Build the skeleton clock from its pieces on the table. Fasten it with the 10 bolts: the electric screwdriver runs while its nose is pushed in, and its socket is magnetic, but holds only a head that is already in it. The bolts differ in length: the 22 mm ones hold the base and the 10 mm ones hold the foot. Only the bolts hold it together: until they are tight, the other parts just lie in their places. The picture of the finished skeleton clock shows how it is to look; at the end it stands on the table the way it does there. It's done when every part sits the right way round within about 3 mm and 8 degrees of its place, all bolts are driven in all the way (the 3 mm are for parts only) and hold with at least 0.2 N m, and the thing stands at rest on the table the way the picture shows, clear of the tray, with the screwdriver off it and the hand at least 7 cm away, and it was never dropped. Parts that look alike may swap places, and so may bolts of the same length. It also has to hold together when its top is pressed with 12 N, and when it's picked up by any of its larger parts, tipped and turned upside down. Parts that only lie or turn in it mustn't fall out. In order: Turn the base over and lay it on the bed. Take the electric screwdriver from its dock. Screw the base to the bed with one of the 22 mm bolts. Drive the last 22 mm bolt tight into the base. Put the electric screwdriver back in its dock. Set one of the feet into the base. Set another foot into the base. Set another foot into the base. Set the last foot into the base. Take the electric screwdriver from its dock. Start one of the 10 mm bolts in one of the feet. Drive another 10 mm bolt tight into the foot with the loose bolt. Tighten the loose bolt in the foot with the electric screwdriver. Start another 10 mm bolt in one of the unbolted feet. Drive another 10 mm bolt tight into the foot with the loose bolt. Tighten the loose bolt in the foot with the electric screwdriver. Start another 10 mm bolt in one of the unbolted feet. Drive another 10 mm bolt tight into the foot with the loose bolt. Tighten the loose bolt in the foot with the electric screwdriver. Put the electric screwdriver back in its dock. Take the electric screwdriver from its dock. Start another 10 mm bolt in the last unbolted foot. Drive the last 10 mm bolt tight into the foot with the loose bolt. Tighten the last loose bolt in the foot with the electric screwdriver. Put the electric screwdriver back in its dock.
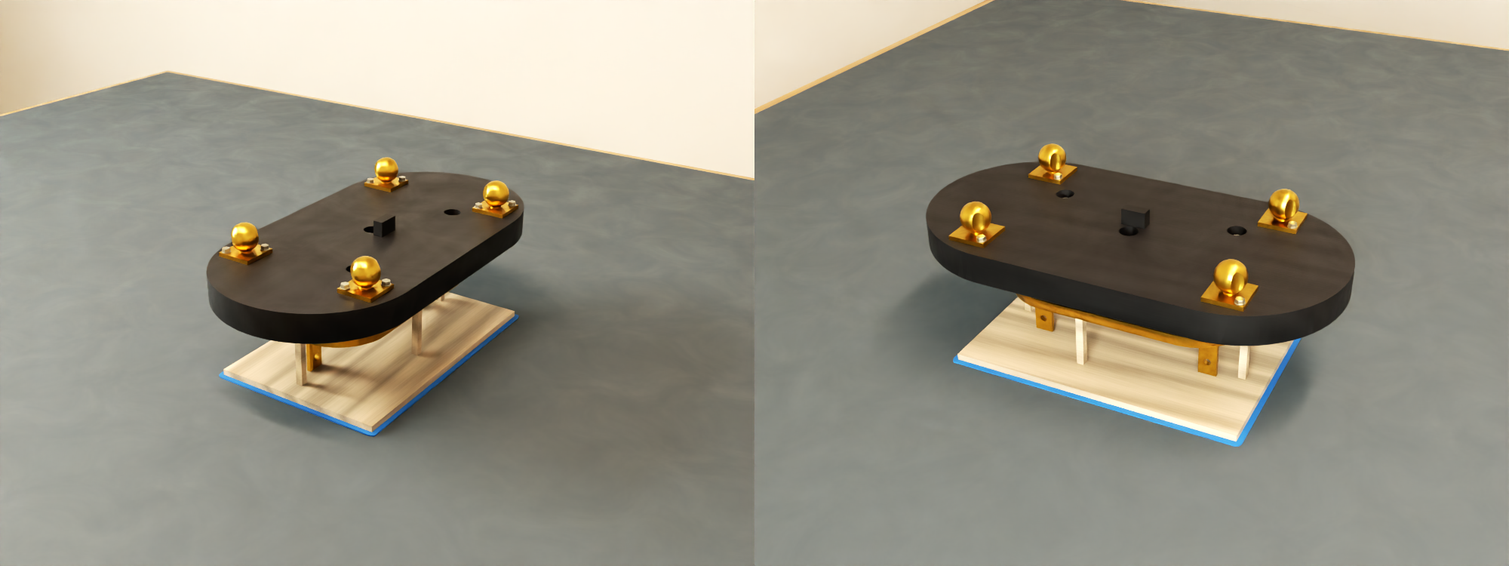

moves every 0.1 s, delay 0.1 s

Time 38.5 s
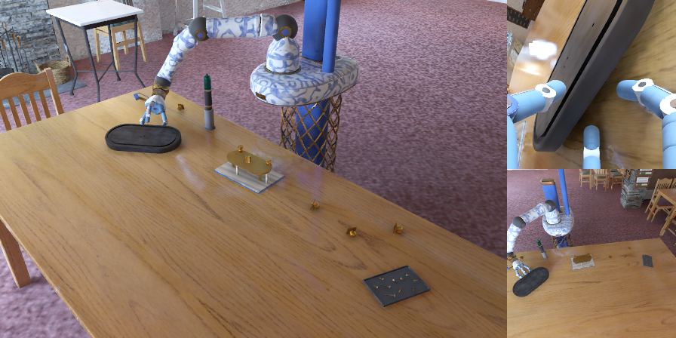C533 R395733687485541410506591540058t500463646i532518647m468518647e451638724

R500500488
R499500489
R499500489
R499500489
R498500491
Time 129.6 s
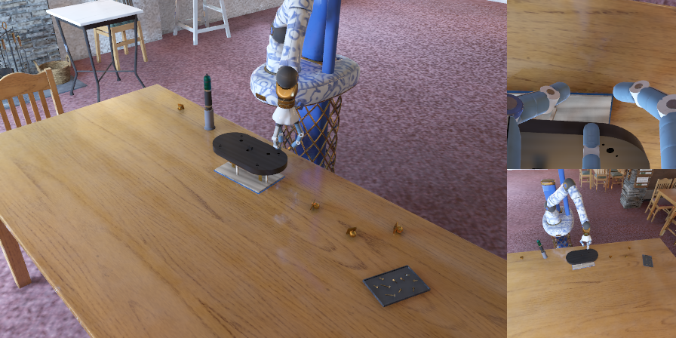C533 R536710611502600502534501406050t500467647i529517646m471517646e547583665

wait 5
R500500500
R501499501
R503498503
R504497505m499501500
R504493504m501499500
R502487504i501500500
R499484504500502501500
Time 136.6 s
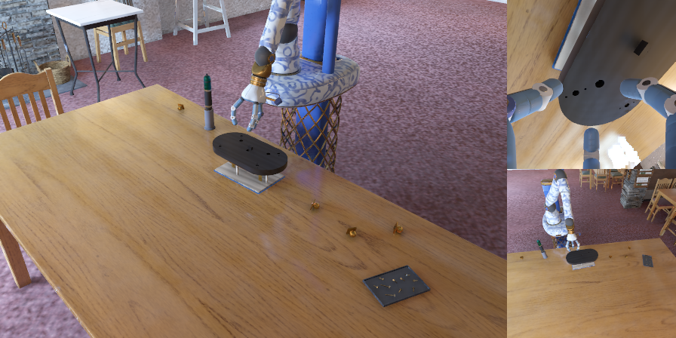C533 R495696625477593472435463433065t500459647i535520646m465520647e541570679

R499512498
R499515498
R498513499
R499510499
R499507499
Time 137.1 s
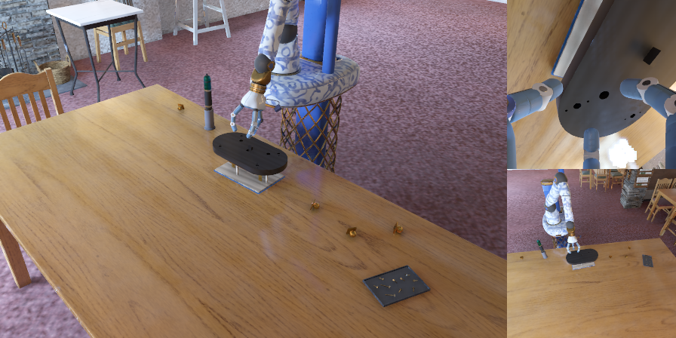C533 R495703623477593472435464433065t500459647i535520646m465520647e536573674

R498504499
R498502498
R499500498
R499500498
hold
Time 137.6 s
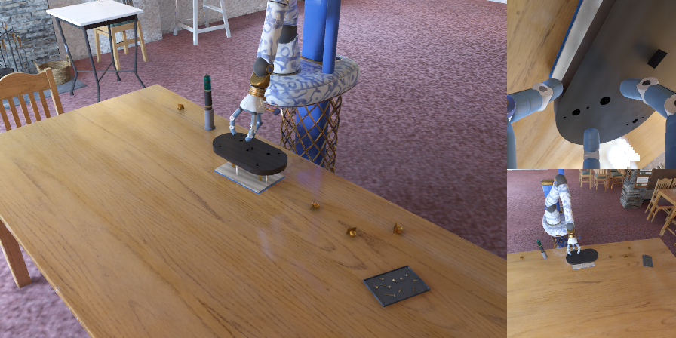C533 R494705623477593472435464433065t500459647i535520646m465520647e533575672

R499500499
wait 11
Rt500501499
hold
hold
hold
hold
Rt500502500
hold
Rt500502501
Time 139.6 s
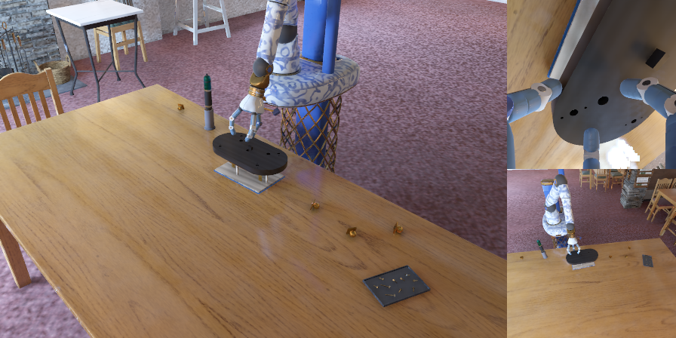C533 R493705622477593472435464433066t500459646i535520646m465520647e533575672

R499499501
hold
R499500500t500501500
Rt500500499
hold
Rt500499500
hold
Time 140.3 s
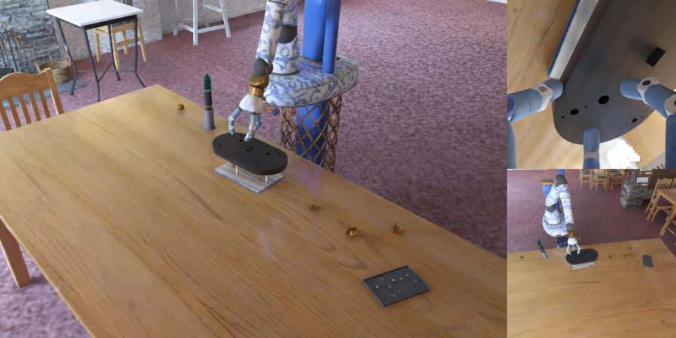C533 R493705622477593472435464433066t500459647i535520646m465520647e533575672

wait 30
R499500500
hold
hold
hold
hold
hold
hold
hold
hold
hold
hold
hold
Rt500501499
hold
hold
hold
hold
Rt500501500
hold
Rt500500501
hold
hold
hold
Rt500501500
hold
hold
hold
hold
hold
hold
hold
hold
Rt500501499
hold
hold
hold
hold
R499500499
hold
hold
Rt500500501
hold
R500500499
Rt500501500
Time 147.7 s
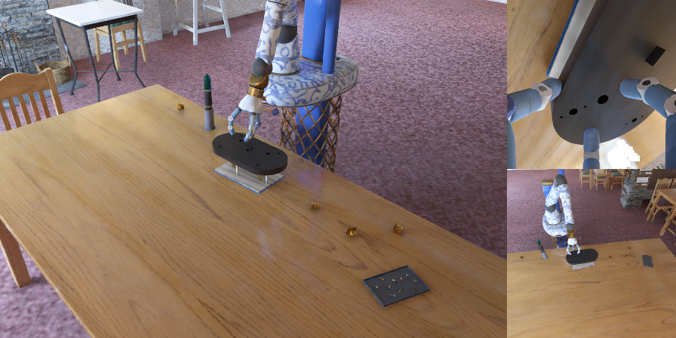C533 R493705622477593472435464433066t500458647i535520646m465520647e532575672

hold
hold
hold
hold
hold
Rt500502499
hold
hold
hold
hold
Rt500501500
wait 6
Rt500501501
hold
R499499499
hold
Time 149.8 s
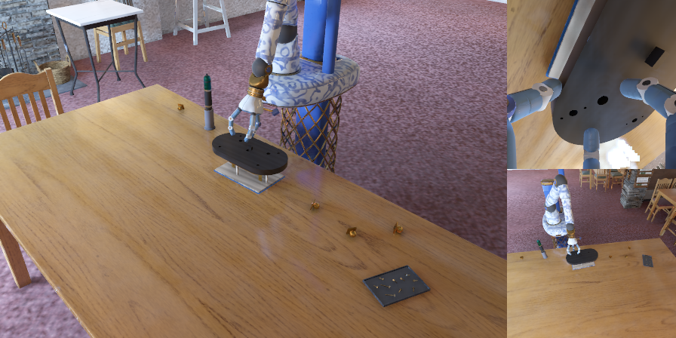C533 R493705622477593472435464433066t500459647i535520646m465520647e533575672

R499500499
R499500499t500501499
hold
Rt500501499
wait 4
Rt500502500
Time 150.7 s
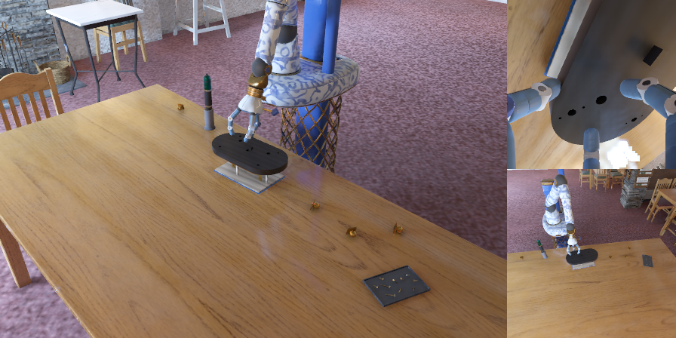C533 R492705621477593472435464433066t500459646i535520646m465520647e533575672

hold
hold
hold
Rt500502499
hold
hold
Rt500502500
hold
hold
Rt500502500
hold
hold
hold
hold
hold
hold
hold
Rt500502500
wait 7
R500500500
R501500501
R503500503
R504500505
R505498507t500499500
R505493506
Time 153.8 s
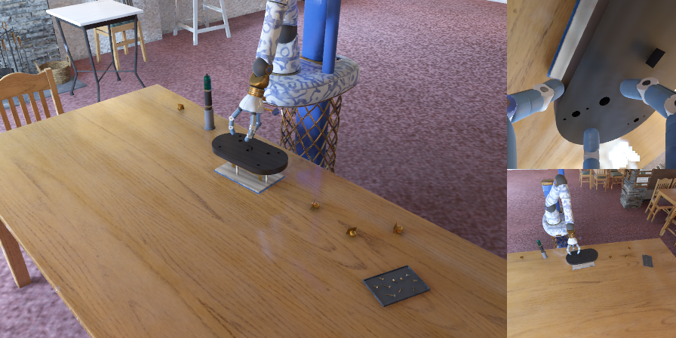C533 R493705623477593472435463433065t500461647i535520646m465520647e533575672

R504487505
R504480504t500499500
R503475502
R502476501
R501481501
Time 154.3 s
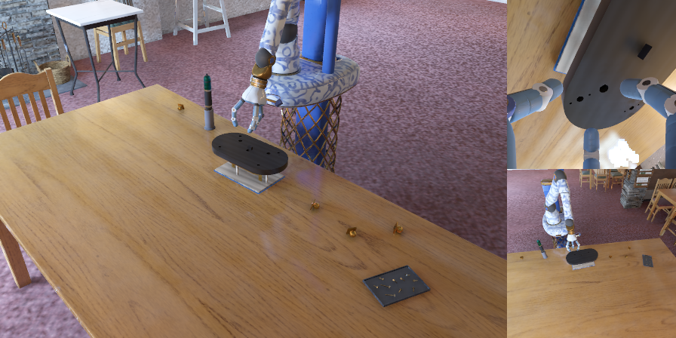C533 R496696625477593471435463433065t500459647i535520646m465520647e540569679

R500490500
R500497500
hold
hold
hold
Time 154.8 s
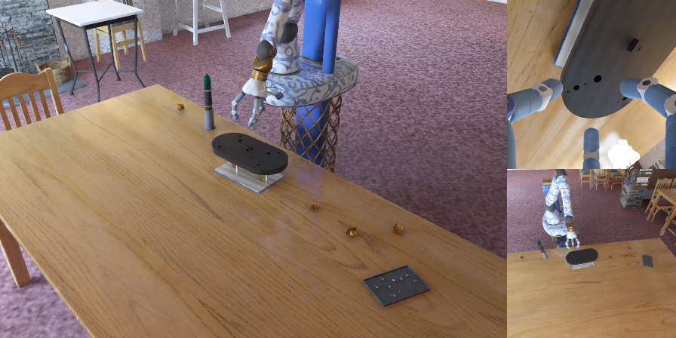C533 R496691625477593472435463433066t500459647i535520646m465520647e545567683

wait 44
R499498500
R497495501500501500500
R491492503501502499500
R485489505501504497500e499497504
R479486509502506495500
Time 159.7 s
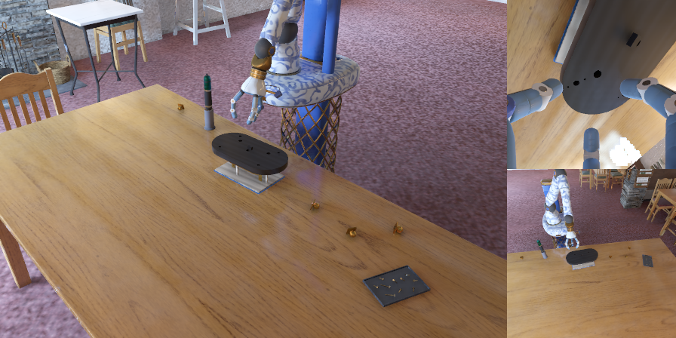C533 R494689626477593472434464434066t500459647i535520646m465520647e545567684

R473484513502507495500
R469484518502508494500
R469485520503509494500
R471485524504509494500
R473485527504509494500
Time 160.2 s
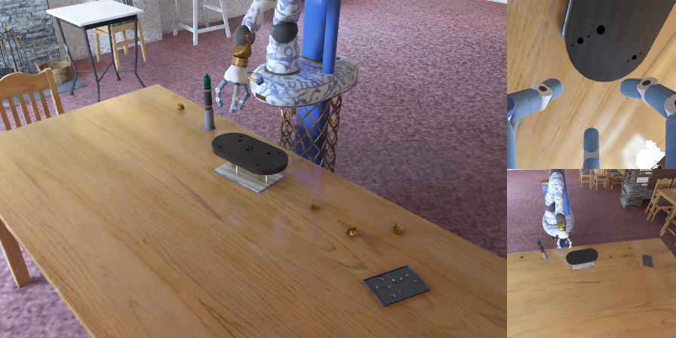C533 R479681635484596479422474443066t500459647i535520646m465520647e539564688

R475485530503509494500
R477485532503509495500
R480486534504509495500e495497507
R483487536504509495500
R485487537504508496500
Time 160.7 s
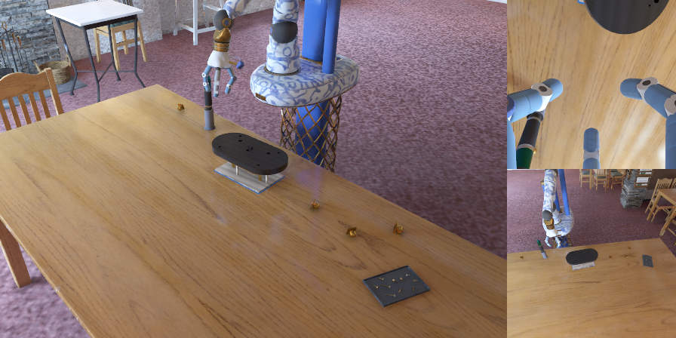C533 R465674653492599486411487457066t500459647i535520646m465520647e534562693

R486486539504508496500
R488488540505508496500
R490490541505508496500
R493493537504507496500e496497507
R495496532503506497500
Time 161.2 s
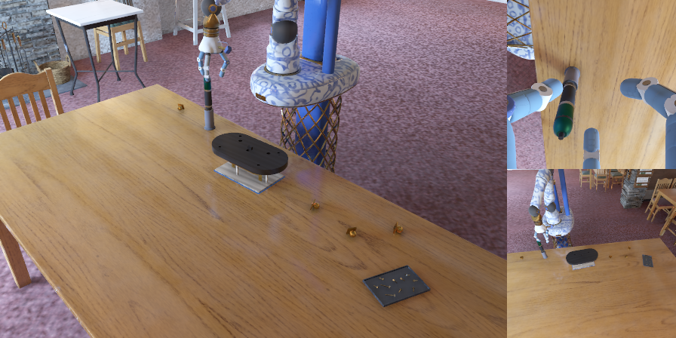C533 R458667676498600494405496470066t500459647i535520646m465520647e530559701

R496498524503504498500
R498498515502502499500
R499499507
R500500502501501500500
hold
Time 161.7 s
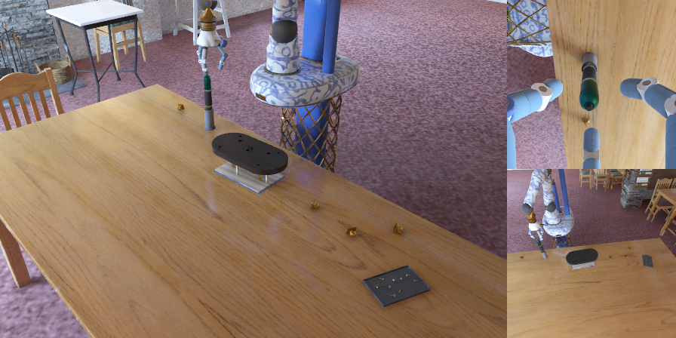C533 R457666688501600497403501477066t500459647i535520646m465520647e529558704

hold
hold
hold
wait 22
R499500500
R497501502
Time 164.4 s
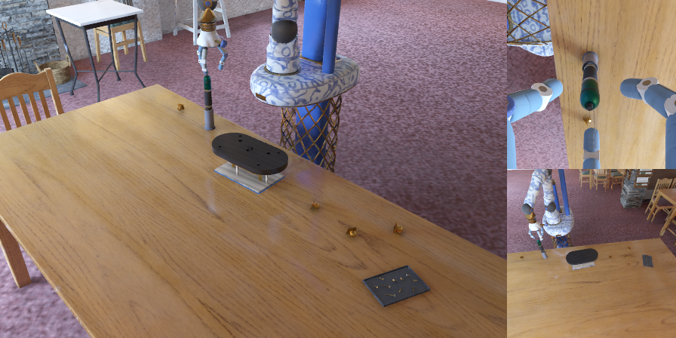C533 R456666688501600497403501477066t500459647i535520646m465520647e529558703

R496504504
R493508507499500499500
R490512509
R490517509500500499500
R492521508500500499500
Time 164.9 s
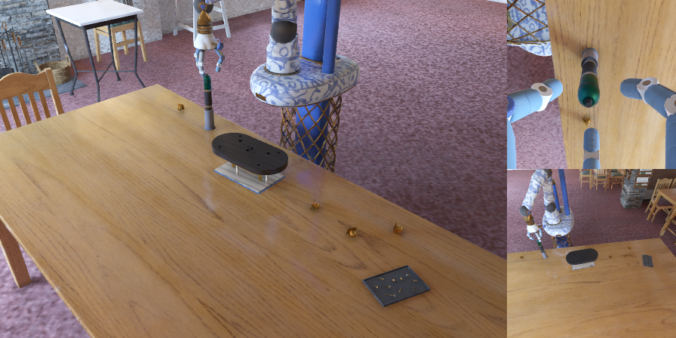C533 R453671691503600497403502477066t500459647i535520646m465520647e525560699

R495524506
R498526504499500500500
R500527501
R500527501e485512485
R500525501
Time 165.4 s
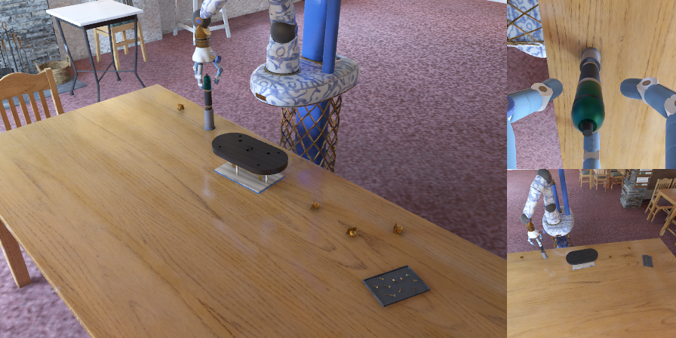C533 R451685694504600496403503477066t500459647i535520646m465520647e515565691

R500521501
R501515501
R501509500
hold
hold
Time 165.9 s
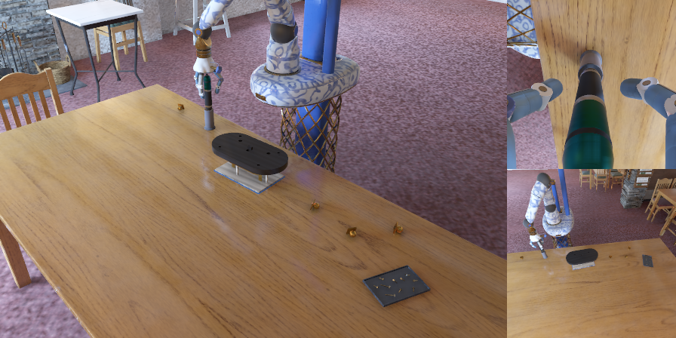C533 R451694694504600496403503477066t500459647i535520646m465520647e509570686

hold
R500500500
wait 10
R500501500
R500503500
R500505500
R500507500
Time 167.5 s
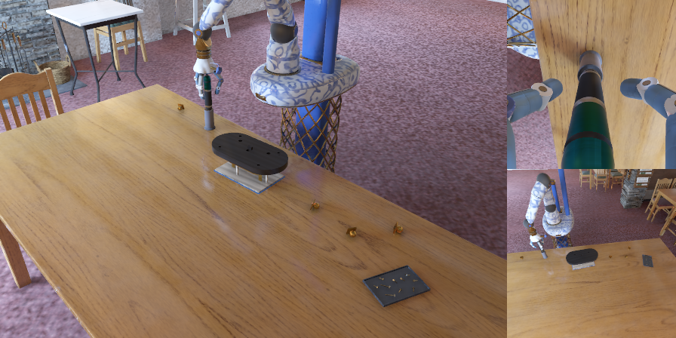C533 R451695694504600496403503477066t500459647i535520646m465520647e508570686

R500507500
R500505500
R500503499
R501503499
hold
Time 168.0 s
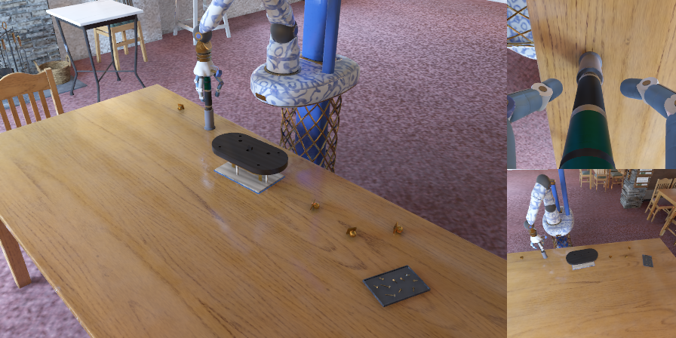C533 R451698693504600496403503477066t500459647i535520646m465520647e506572685

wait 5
Rt500505500i496498500m504497500
hold
Rt500505500i496498500m504497500
Rt500505500i496498500m505498500
Rt500505500i496498500m505498500
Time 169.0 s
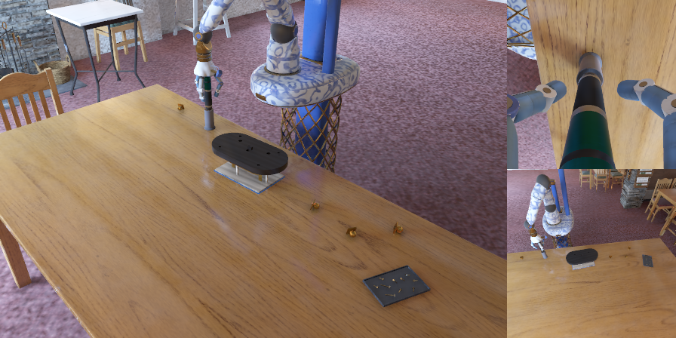C533 R451698693504600496403503477057t500464647i532519646m468518647e506572685

Rt500505500i496498500m505498500
Rt500505500i496498500m504497500
Rt500505500i496498500m504497500
Rt500505500i496497500m504497500
Rt500505500i496497500m505498500
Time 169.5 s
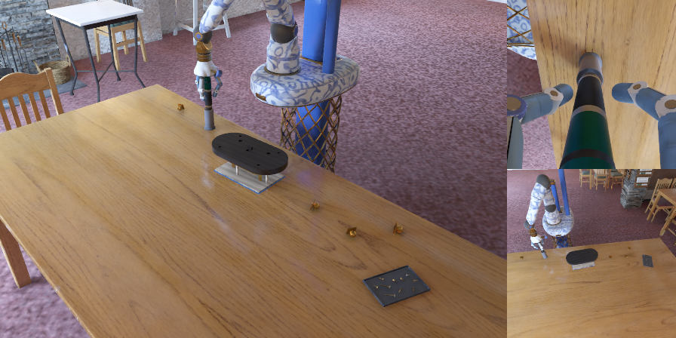C533 R451698693504600496403503477044t500471647i527516646m474515647e506572685

Rt500505500i496497500m505498500
Rt500501500i496498500m505498500
Rt500499500i496498500m504497500
Ri496498500m504497500
Ri496498500m504497500
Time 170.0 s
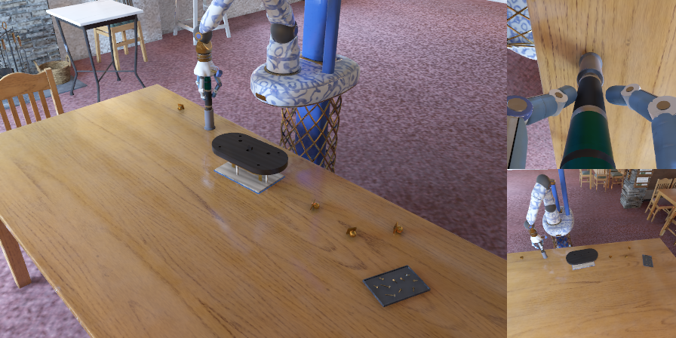C533 R452698693504600496403503477032t500474647i521512646m481511647e506572685

Ri496498500m505497500
Ri496498500m505497500
Rt500502499i499499499m501499499
Rt500514495i485491492m516491491
Rt500525488i471483480m529484478
Rt500532481i463479469m537479467
Rt500531482
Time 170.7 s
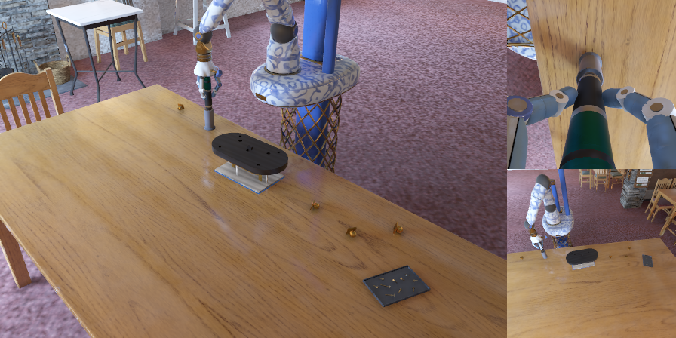C533 R451698693504600496403503477023t500476646i516510646m486508646e506572685

R500502500i465479470m535479468
hold
Ri465478470m534479469
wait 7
R500501500
R500498500
R500492500
R500483500i466478470m535480469
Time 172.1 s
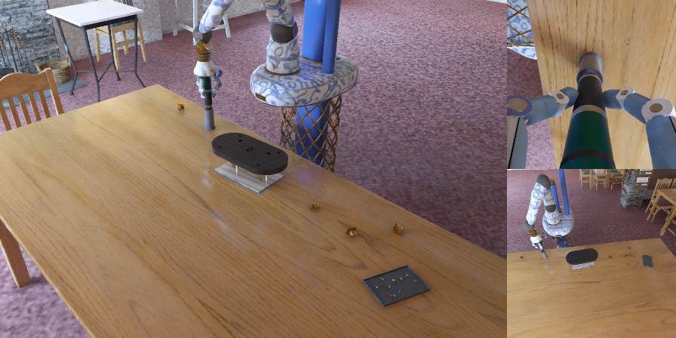C533 R451697693504600496403503477022t500477646i515511646m486507646e506572685

R500474500
R500469500
R500467500i466477470
R500466501e520488513
R500466501
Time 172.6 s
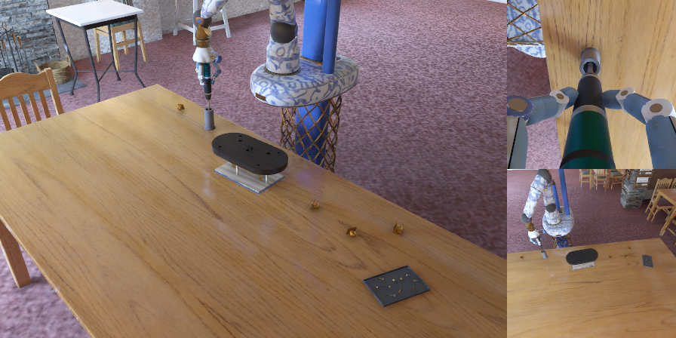C533 R451682694503600496403502477022t500477646i515511646m487508646e515565692

R499468500
R499471500
R499478500m535481469
R500487500i467477470
hold
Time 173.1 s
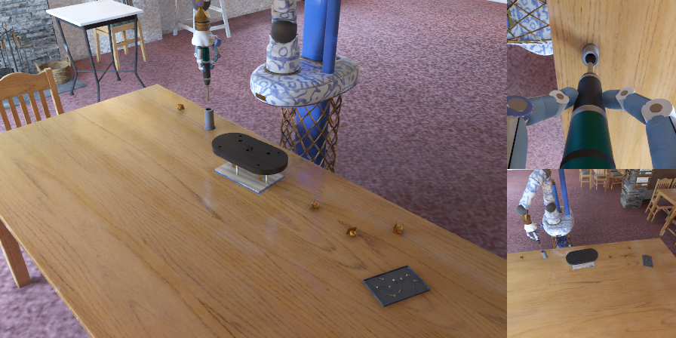C533 R451667694503600496403502477022t500477646i515511646m487508646e524560700

R500498500
hold
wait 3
Ri467476470
hold
hold
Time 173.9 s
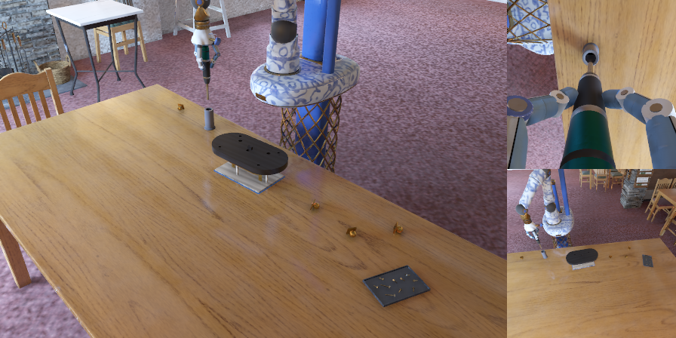C533 R451666694504600496403503477022t500477646i516510646m487508646e524559701

Rm534481470
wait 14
Rt500531482
hold
hold
hold
hold
hold
B500502500
B501506500
B501511500
B502516500
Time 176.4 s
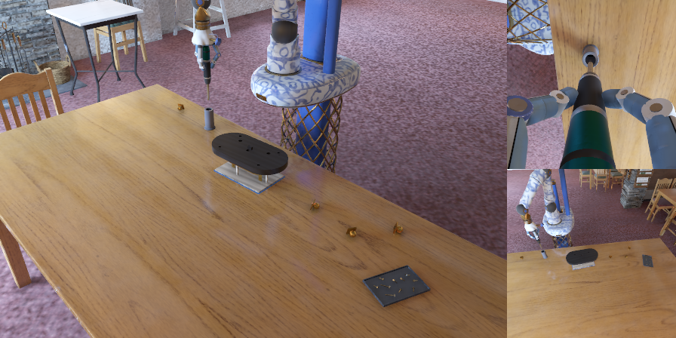C533 R452666692504600496403503477022t500477646i516510646m487508646e525559700

B503520500
B503525500
Ri467476470 B503529500
B504533501
B505538501
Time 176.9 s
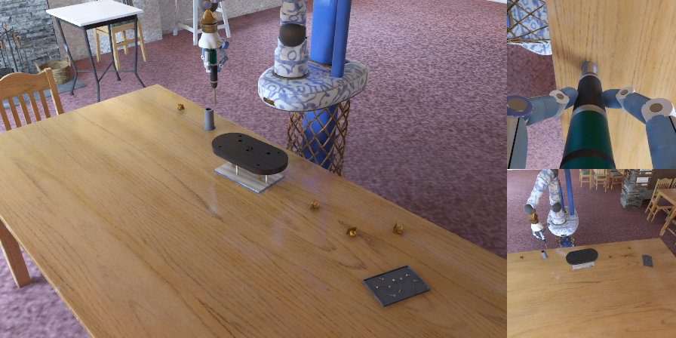C533 R460666682504600496403503477022t500477646i516510646m487508646e532559690

Rm534481471 B505541500
B505544500
B506547500
B506550500
B506553501
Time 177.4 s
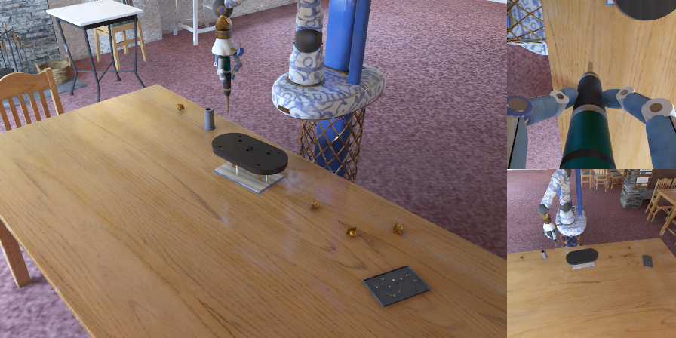C533 R475666662504600496403503477022t500477646i516510646m487508646e546559671

B507554501
B507556500
B507557500
B507558501
B507558501
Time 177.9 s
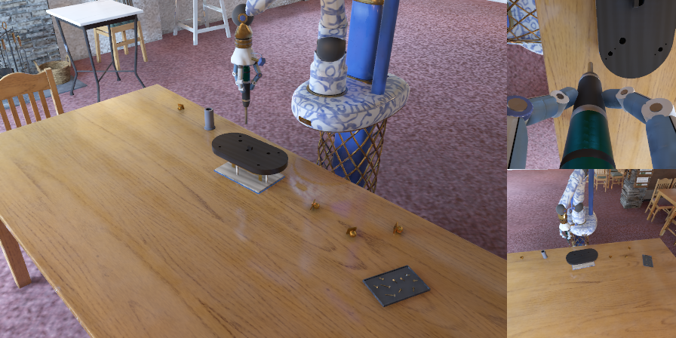C533 R494666636504600496403503477022t500477646i516510646m487508646e565559647

B507558500
B507558500
B507557501
B507556501
B507554500
